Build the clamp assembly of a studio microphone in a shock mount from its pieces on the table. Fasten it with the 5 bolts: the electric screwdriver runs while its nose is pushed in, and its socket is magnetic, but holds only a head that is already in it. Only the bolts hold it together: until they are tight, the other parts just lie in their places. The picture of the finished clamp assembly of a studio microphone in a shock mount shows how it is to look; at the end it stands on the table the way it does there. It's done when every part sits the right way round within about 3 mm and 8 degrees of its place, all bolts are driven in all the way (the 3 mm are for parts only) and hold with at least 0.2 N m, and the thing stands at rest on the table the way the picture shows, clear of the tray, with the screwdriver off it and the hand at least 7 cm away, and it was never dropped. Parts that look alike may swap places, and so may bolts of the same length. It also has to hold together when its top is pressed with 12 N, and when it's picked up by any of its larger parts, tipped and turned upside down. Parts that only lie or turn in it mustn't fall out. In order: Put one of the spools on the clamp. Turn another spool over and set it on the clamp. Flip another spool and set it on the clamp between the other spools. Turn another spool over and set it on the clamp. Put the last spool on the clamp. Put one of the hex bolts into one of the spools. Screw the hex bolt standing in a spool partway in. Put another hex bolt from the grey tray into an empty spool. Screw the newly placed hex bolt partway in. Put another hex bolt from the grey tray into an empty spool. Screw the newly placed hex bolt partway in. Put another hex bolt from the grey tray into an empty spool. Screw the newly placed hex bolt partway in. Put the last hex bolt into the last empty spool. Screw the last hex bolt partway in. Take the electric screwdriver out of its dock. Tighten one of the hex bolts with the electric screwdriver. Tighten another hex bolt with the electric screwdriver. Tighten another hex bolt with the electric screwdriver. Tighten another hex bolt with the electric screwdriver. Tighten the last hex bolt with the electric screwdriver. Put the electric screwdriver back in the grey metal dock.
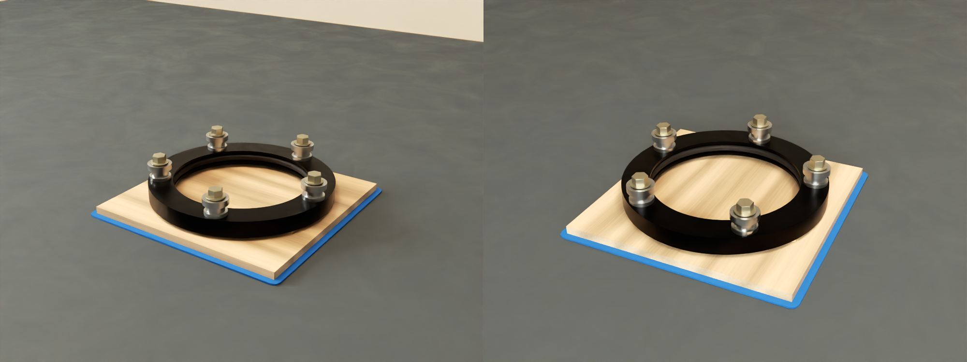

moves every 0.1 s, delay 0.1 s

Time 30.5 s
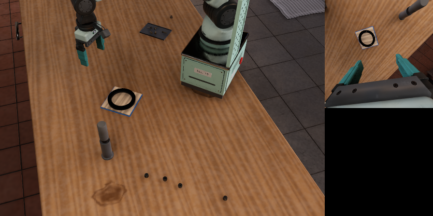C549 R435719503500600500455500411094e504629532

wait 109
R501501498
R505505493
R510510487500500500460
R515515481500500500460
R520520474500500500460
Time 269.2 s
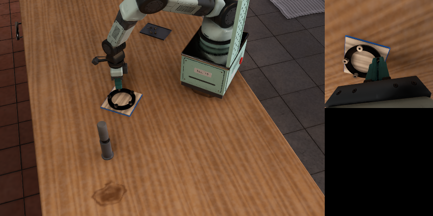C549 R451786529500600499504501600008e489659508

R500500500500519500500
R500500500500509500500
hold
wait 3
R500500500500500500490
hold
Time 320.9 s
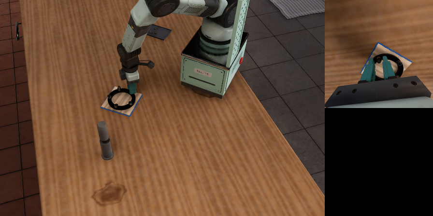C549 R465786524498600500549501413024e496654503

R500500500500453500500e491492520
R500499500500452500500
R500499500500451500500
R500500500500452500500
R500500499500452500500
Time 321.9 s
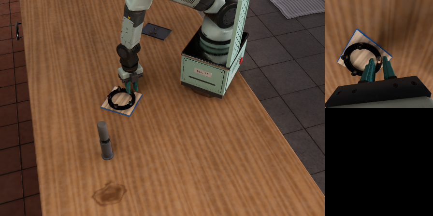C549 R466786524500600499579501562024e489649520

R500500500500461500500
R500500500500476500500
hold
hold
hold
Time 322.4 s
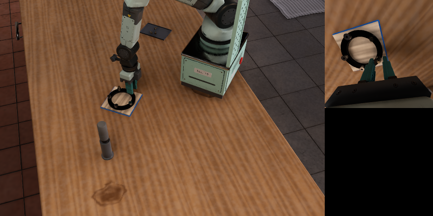C549 R466786524501600498543501590024e488649523

hold
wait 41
R500500500501500501500
R500499500502500501496
hold
hold
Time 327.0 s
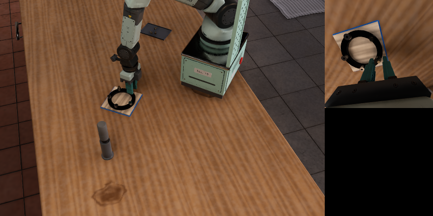C549 R466786524500600500543500590020e489649521

R500500500500500500496
hold
R500500500500500500496
hold
R500500500500500500497
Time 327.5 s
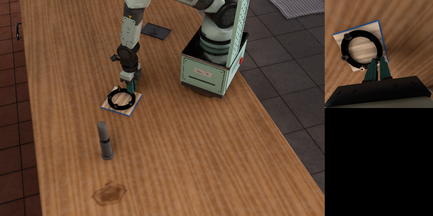C549 R466786524500600500543500590012e489649521

hold
R500500500500500500497
hold
hold
hold
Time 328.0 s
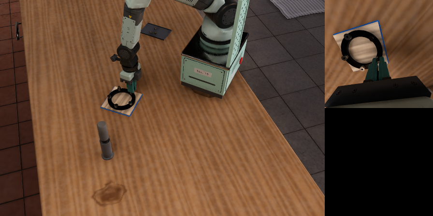C549 R466786524500600500543500590008e489649521

hold
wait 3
Re505503485
hold
hold
hold
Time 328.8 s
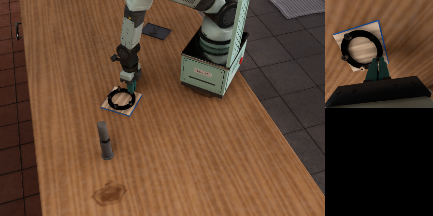C549 R466786524500600500543500590008e490650517

R501499500
R502499499
hold
R501500499
R501500500
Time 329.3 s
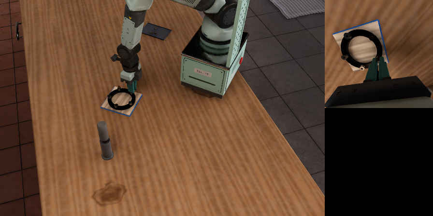C549 R466786523500600500543500590008e491649517

hold
hold
Re502501495
hold
hold
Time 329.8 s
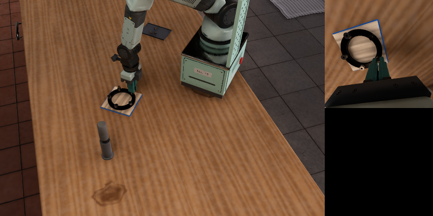C549 R467786523500600500543500590008e491649516

R500501500
hold
R500501500
R500500500
hold
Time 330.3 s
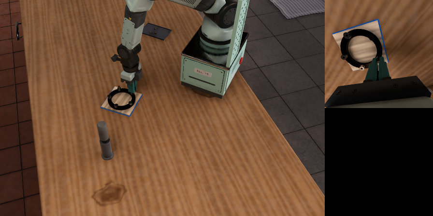C549 R467786523500600500543500590008e491650516

hold
hold
hold
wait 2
R500500500500500500516
hold
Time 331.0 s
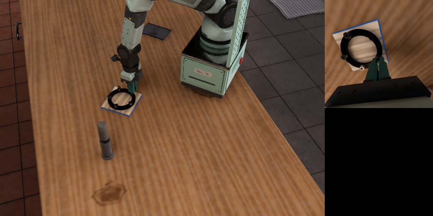C549 R467786523500600500543500590010e491650516

hold
hold
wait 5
Re502501496
hold
hold
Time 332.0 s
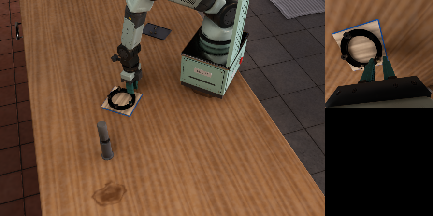C549 R467786523500600500543500590024e491650515

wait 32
R500500500501500504500
R499500500503500508496
R499500501503500507500
hold
R500500500501500501496
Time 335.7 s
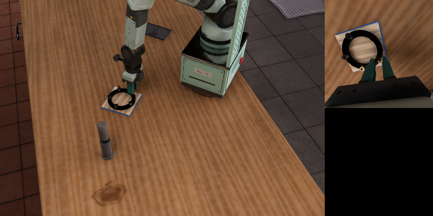C549 R466786524492600503543501590020e490648519

hold
R500500500500500500496
hold
R500500500500500500497
hold
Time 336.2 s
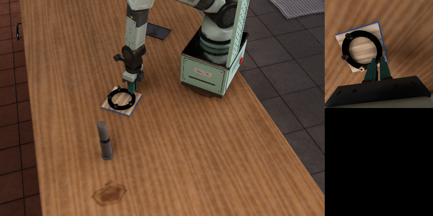C549 R466786523492600504543500590009e491648519

R500500500500500500497
hold
hold
R500500500500500499500
R499500500498500496500
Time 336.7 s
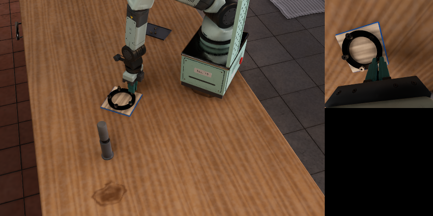C549 R466786524492600504543500590008e491648518

R498500500496500492500
R499500501497500493500
hold
hold
hold
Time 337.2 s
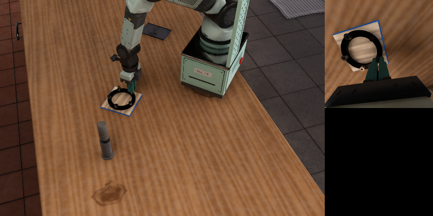C549 R466786524500600500543500590008e491650514

Re506504486
hold
hold
hold
hold
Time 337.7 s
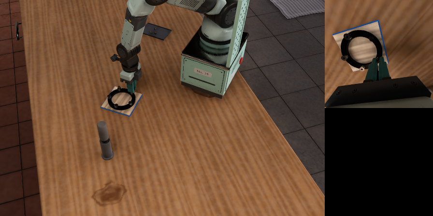C549 R466786524500600500543500590008e493651511

hold
R499501500500501500500
R499502500500509500500
R500503500500519500500
R500502500500530501500
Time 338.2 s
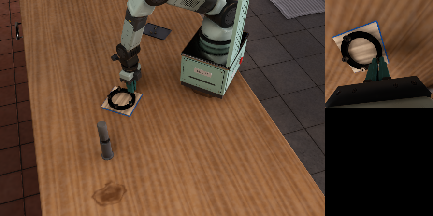C549 R466786524500600500555500584008e493652510

R500502500500538501500
R500502500500545500500
R500501500500548500500
R500502500500550501500
R500502500500550501500
